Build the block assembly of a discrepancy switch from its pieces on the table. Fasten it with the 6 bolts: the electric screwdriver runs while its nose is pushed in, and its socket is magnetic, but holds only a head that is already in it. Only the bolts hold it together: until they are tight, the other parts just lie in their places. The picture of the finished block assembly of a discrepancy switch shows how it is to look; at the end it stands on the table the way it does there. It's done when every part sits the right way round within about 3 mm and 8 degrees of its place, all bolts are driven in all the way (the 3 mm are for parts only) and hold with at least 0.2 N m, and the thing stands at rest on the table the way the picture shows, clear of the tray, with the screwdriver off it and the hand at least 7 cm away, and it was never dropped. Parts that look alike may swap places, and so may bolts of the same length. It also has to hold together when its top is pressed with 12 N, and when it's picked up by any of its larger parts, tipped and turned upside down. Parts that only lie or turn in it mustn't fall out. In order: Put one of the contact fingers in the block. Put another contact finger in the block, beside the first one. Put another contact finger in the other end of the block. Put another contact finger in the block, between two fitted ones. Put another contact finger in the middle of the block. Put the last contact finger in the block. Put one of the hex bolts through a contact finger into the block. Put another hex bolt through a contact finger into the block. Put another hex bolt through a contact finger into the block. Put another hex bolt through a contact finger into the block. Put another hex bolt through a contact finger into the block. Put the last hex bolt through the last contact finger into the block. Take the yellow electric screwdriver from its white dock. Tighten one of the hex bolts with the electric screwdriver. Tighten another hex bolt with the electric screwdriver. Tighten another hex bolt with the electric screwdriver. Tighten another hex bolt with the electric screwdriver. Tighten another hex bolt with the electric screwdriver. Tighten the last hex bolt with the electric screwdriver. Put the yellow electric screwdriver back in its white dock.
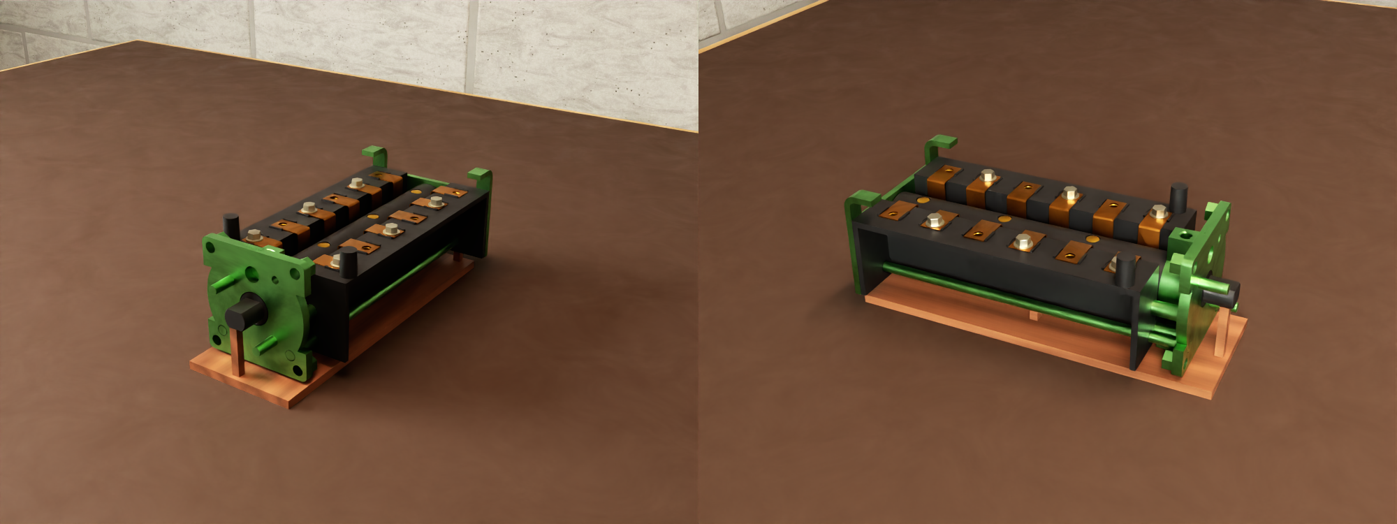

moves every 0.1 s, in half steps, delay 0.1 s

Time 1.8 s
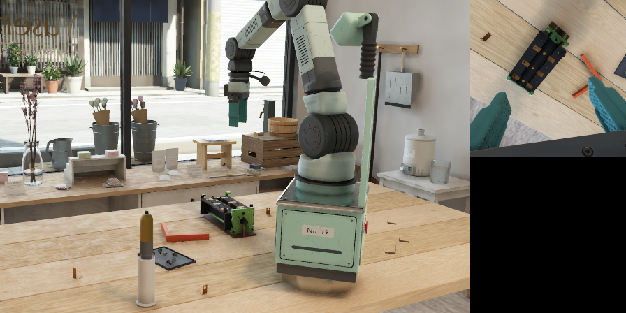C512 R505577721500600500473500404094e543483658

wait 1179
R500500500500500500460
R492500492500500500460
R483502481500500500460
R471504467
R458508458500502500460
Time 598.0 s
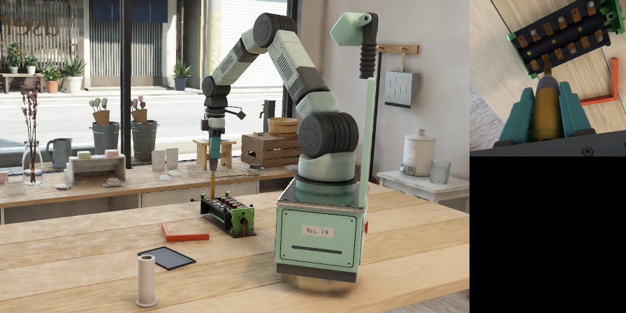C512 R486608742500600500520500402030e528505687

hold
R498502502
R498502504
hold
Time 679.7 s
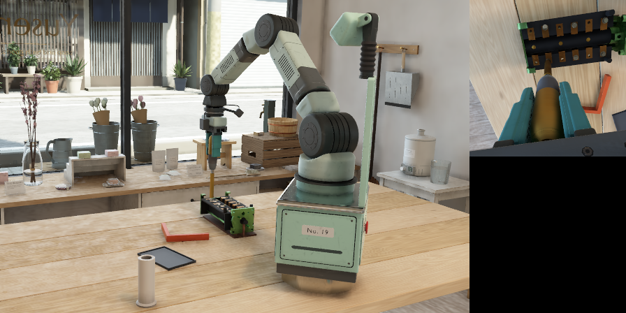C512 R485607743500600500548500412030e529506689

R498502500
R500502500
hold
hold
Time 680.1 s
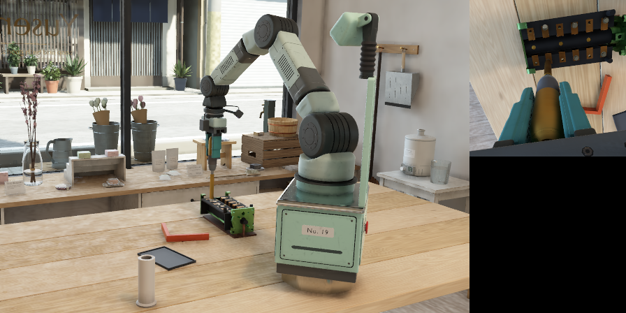C512 R485608743500600500548500412030e529506689

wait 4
R500502500
hold
R500502502
hold
R500504504
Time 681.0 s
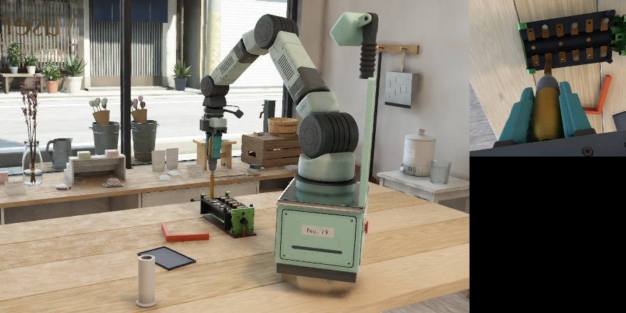C512 R485608743500600500548499412030e529506689

hold
hold
hold
hold
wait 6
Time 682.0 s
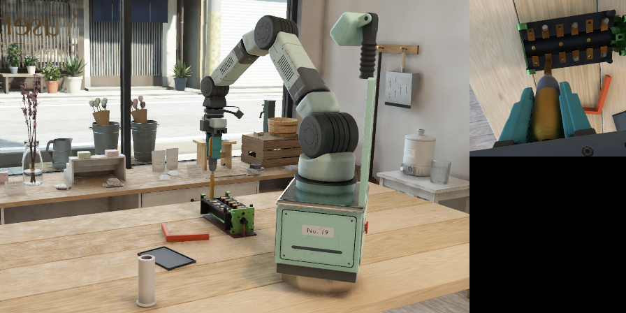C512 R485608743500600499548499412030e529507690

hold
hold
R498500500
hold
hold
R500502502
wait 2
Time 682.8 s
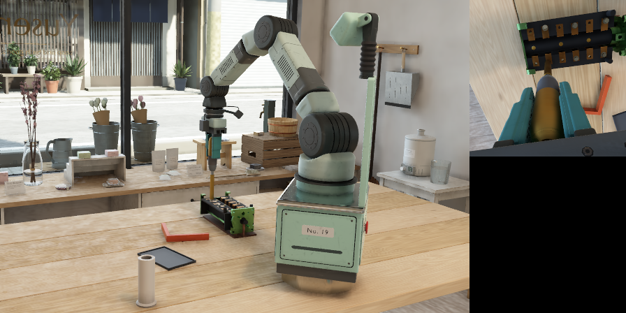C512 R485608743501600499548499412030e529507690

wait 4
R500500500
R500500498
R500500496
hold
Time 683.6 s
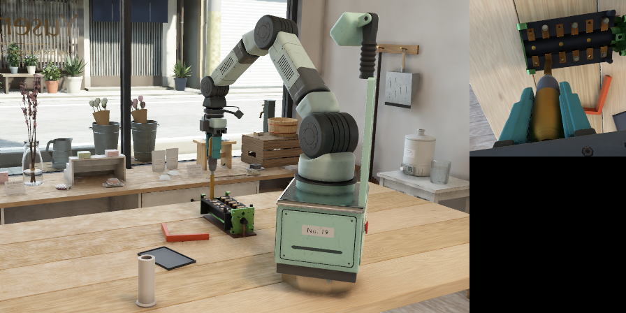C512 R485608743500600500548499412030e529506689

R498500494
R498500492
R500500494
R502498500
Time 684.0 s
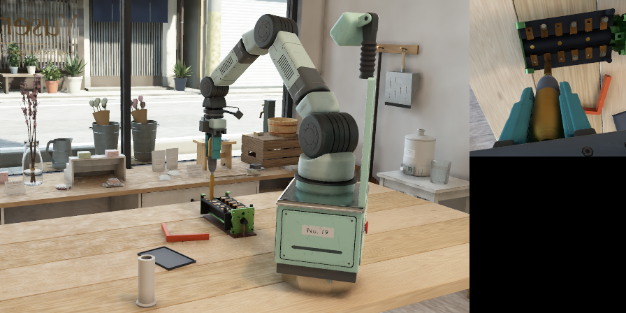C512 R485608741500600500548500412030e529506689

R502500504
hold
R498500504
R496500502
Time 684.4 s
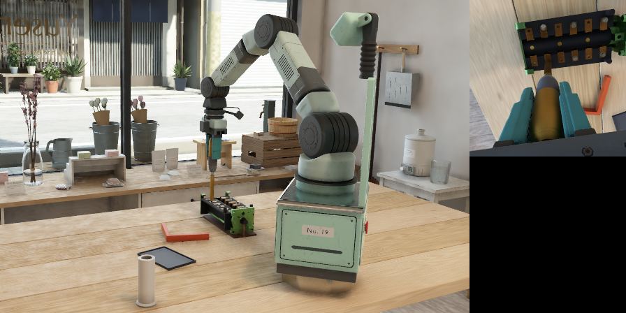C512 R485609742500600500548500412030e529506689

R496502500
R496500498
R498500498
R500500498
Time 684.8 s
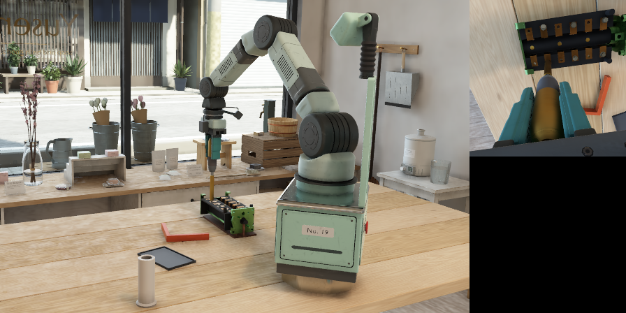C512 R485609742501600500548499412030e528506689

R502500500
hold
hold
hold
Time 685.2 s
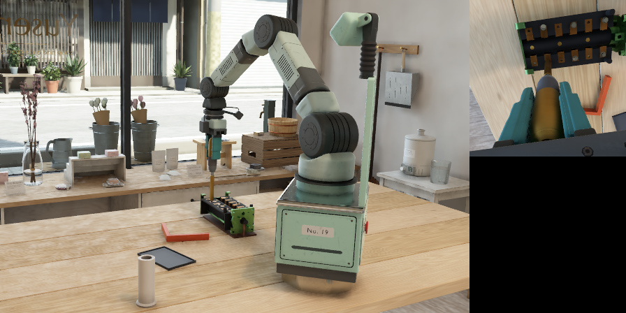C512 R485609742501600500548500412030e529506689

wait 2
R500502500
R498506500
R498508500
hold
R500506500
R500508500
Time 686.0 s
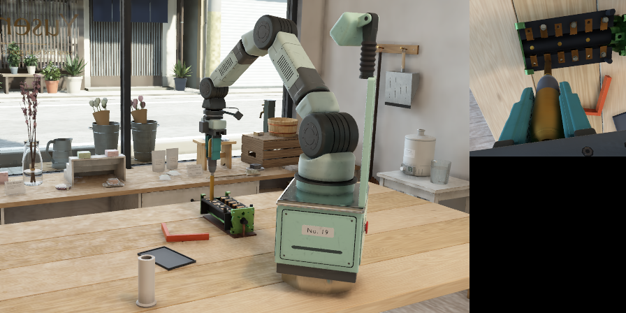C512 R485609742501600500548499412030e529506689

hold
hold
R500508500
hold
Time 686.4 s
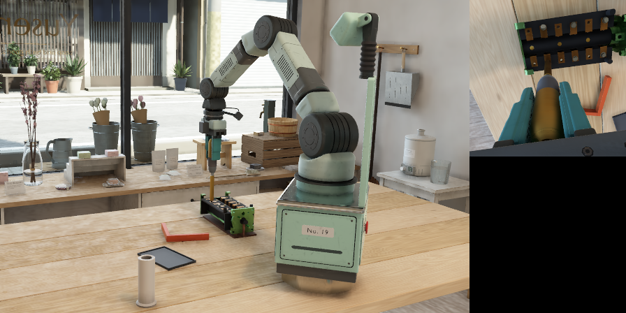C512 R485609742501600500548499412030e529507689

hold
hold
R500508500
hold
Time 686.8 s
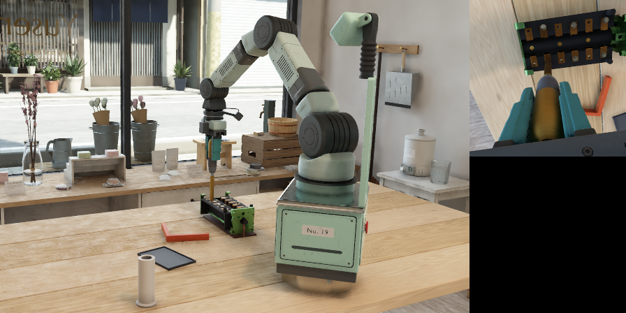C512 R485610742501600499548499412030e529507689

hold
R498508500
hold
hold
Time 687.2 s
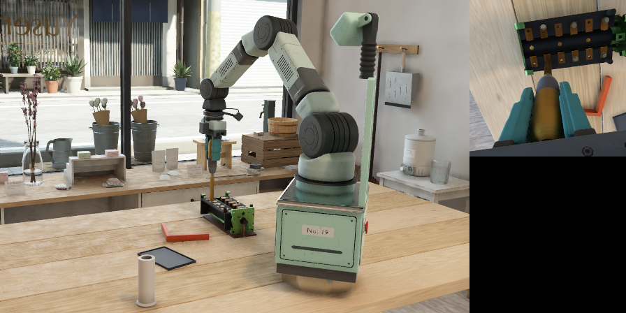C512 R485610742501600499548499412030e528507690

R500508500
hold
hold
hold
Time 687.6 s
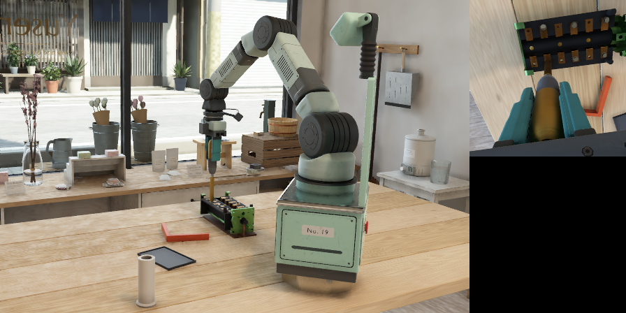C512 R485610742501600499548499412030e528507690

hold
hold
hold
R500508500
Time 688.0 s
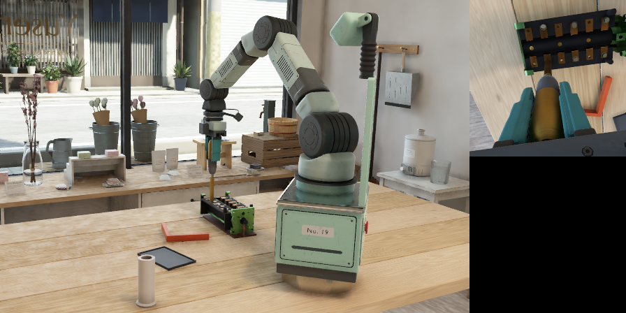C512 R485610742501600499548499412030e529507690

hold
R500508500
hold
R498508500
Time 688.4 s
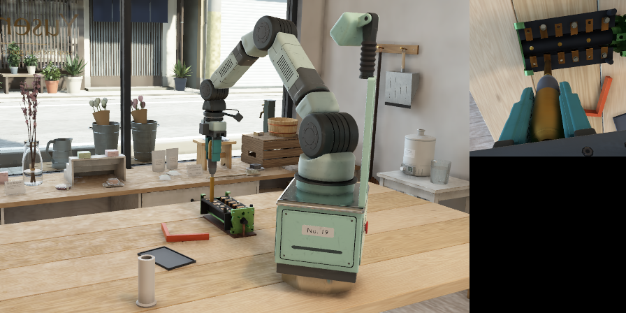C512 R485611742501600499548499412030e528507690

hold
R500508500
hold
hold
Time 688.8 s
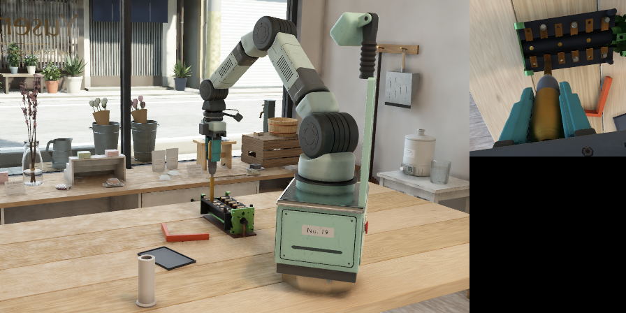C512 R485611742501600499548499412030e528507690

hold
R498510500
hold
R500508500
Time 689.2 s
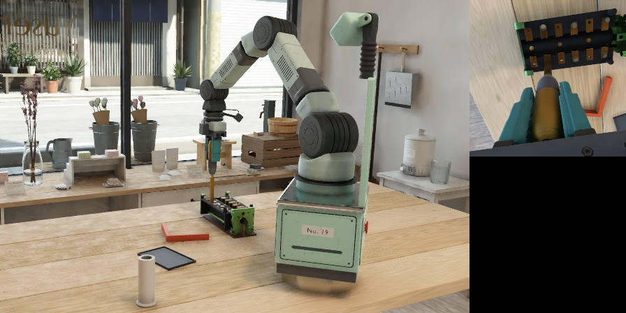C512 R485611742501600499548499412030e528507690

hold
hold
hold
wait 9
R500504500
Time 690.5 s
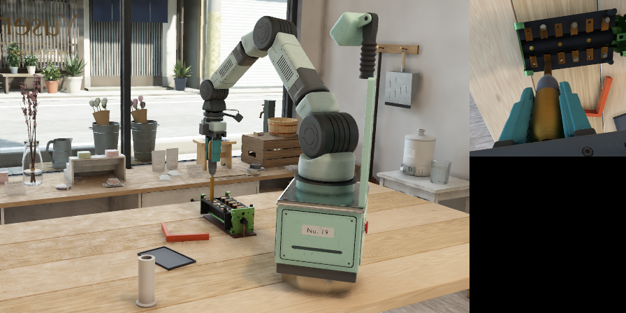C512 R485611742501600499548499412030e528507690

R500494498
R504480502
R510468508
R525460515
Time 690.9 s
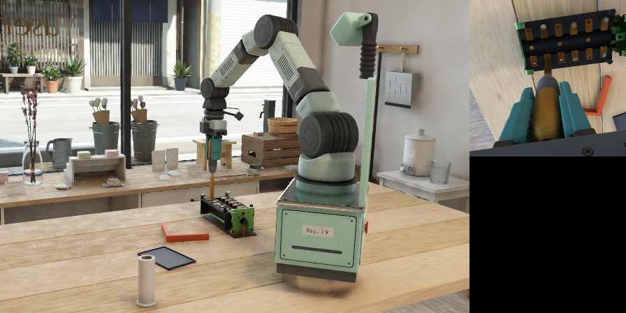C512 R486607743500600500548500412030e530505689

R539478518
R547492520
R543498518
R533498513
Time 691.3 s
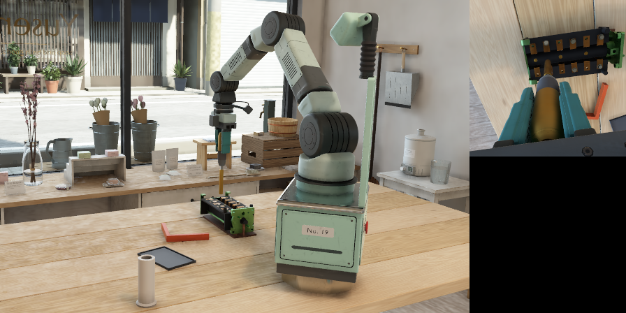C512 R495604746500600500548500412030e535503689

R524500511
R512500508
R506500504
R502498500
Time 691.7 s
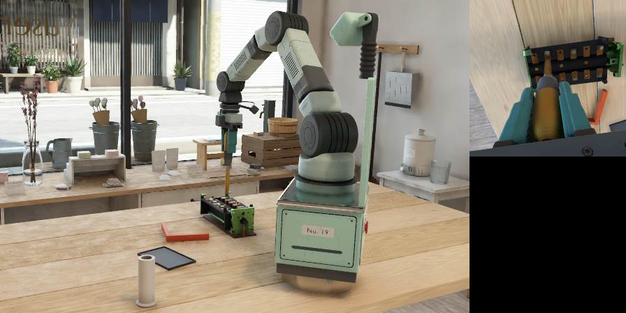C512 R498604748500600500548500412030e537503690

hold
hold
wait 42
R504500502
R508502504
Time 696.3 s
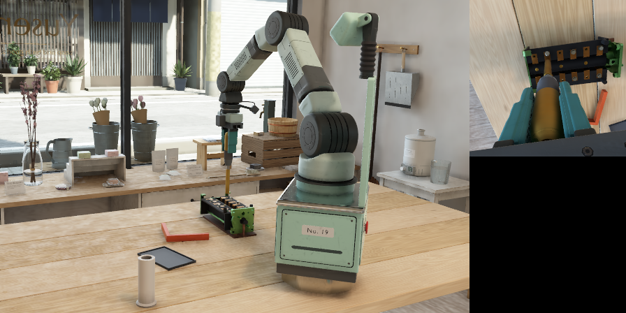C512 R499604748500600500548500412030e537503690

R512504506
R514506505
R514506505
R508506504
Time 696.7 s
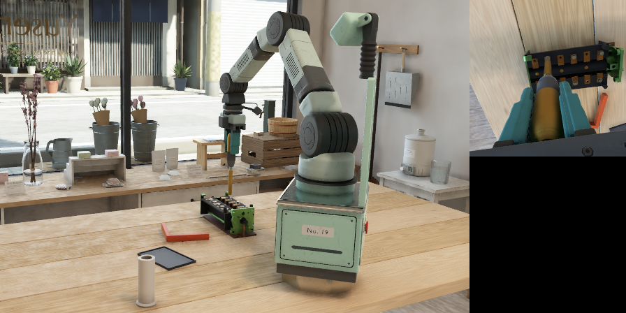C512 R501606749500600500548500412030e538504691

R504506502
R502506502
R500506500
R500504500
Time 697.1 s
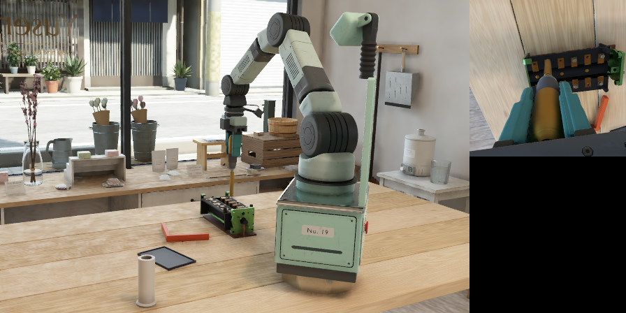C512 R502608750500600500548500412030e538504691

R500502500
R500502500
hold
hold
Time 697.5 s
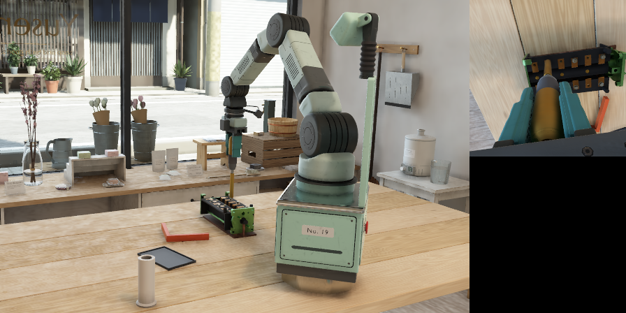C512 R502608750501600500548500412030e538505691

hold
hold
hold
R500500500
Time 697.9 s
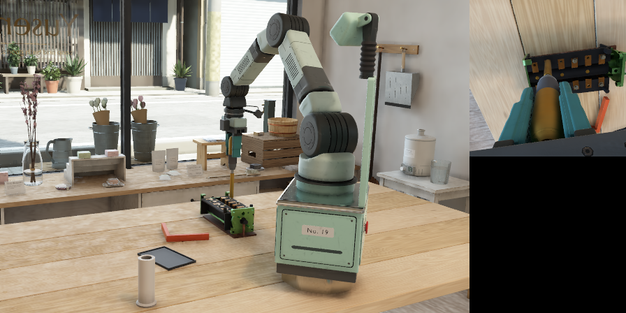C512 R502608750501600500548500412030e538505691

R500502500
R502502500
R502502500
R502502500
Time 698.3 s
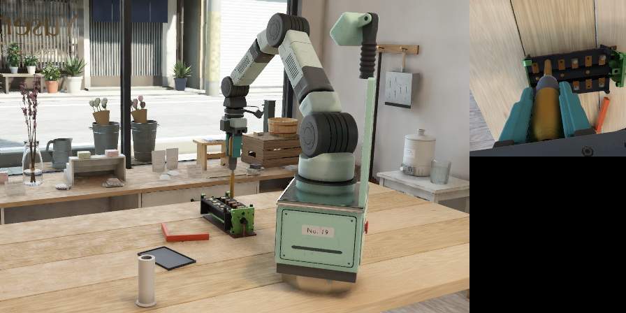C512 R502608750501600500548500412030e538505691

R500502500
hold
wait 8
R498500498
R496500498
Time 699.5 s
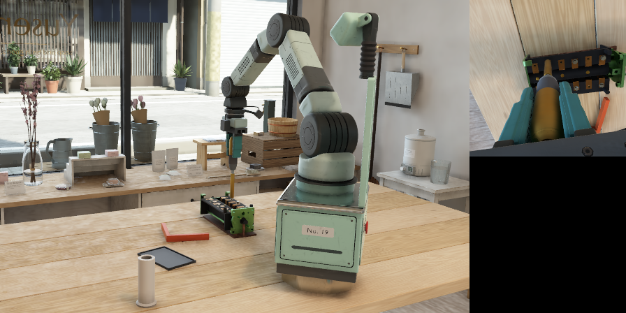C512 R502608750501600500548500412030e538505692

R494500498
R494500498
R494500498
R492500496
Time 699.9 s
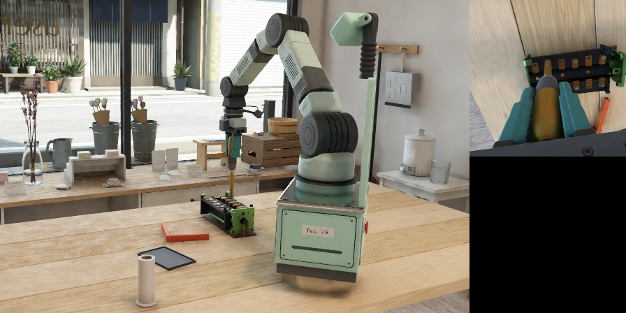C512 R502608750501600501548500412030e537505691

R490500496
R494500496
R500502496
R504502498
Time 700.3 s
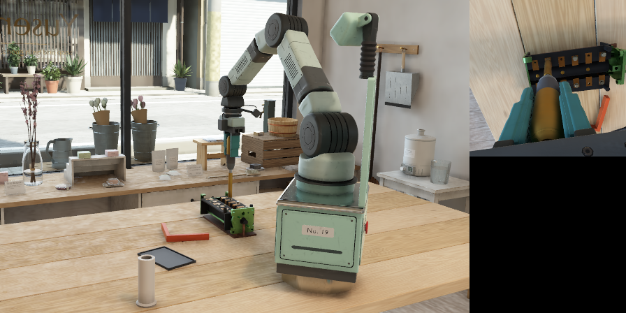C512 R501608749501600501548500412030e537504691

R502500500
R502500502
R500500504
hold
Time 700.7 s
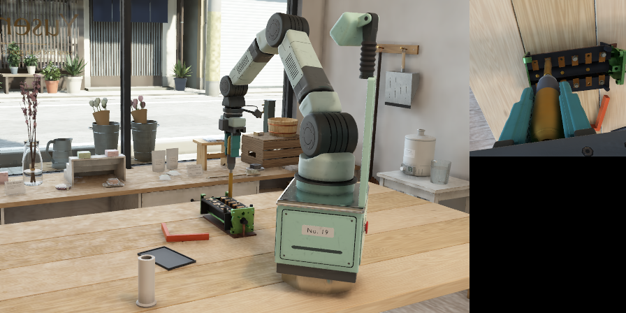C512 R501608749500600500548500412030e537505691

R496500502
R498500500
R500500498
hold
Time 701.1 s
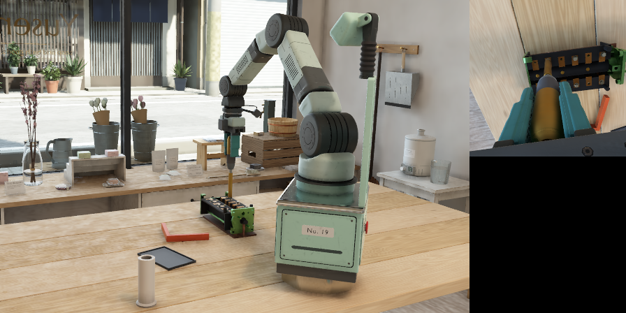C512 R501608749501600500548500412030e537505691

hold
hold
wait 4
R500494500
R498482498
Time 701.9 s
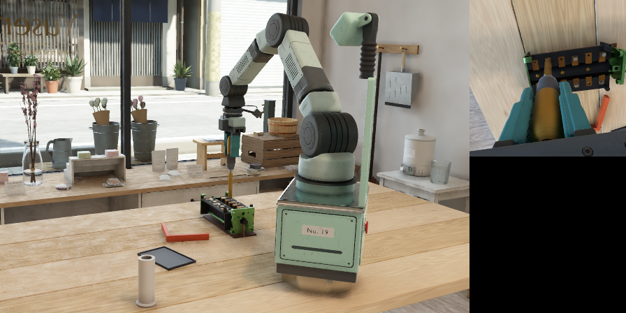C512 R501608749500600500548500412030e537505691

R498470498
R494466496
R492476496
R490496494
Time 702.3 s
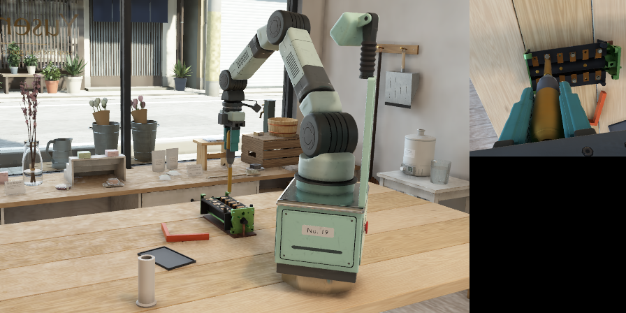C512 R500602749500600500548500412030e538502689

R492506494
hold
R500500500
hold
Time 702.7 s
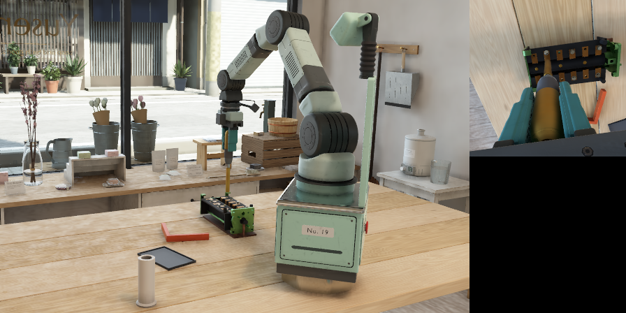C512 R499603748500600500548500412030e537503689

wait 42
R504502504500502500500
R510504506500504500500
R514506507500504500500
R516510507500504500500
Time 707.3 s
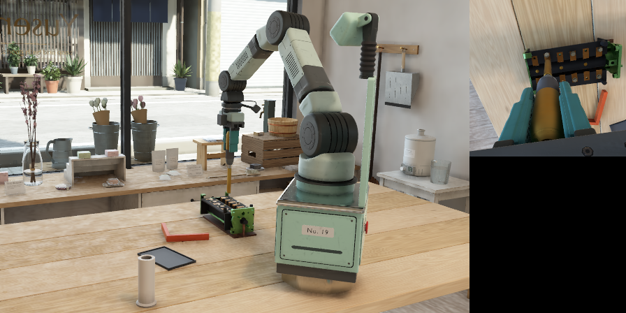C512 R501604749500600500546500411030e538503690

R514514507500504500500
R510514506500504500500
R504510502
R500506500
